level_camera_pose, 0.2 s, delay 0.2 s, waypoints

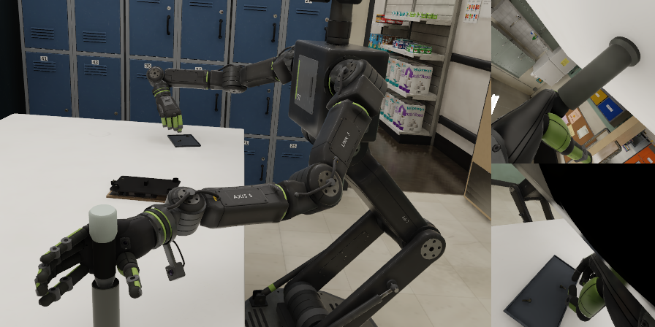R -222 469 1726, 16 99 7, 45 0 -89, 0, tips 17 36 106, 19 58 108, 6 44 74, -10 40 66, -21 39 60. L -177 369 540, 3 4 -100, 99 -11 3, 96, tips 15 12 123, 21 -103 125, 4 -105 125, -13 -103 122, -28 -101 104. Base. Camera 507, 2 31 95, 100 -7 0
R444617682516599507545500411000t500500500i500500500m500500500r500500500l500500500 L456592385503504400599489503096t500500500i500500500m500500500r500500500l500500500 B500500500

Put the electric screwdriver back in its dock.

R445617681516598507544500410000i500499500r500499499l500500498 L456593389504505400599489503095t499501500i500498499m500499500r500497500l501496498
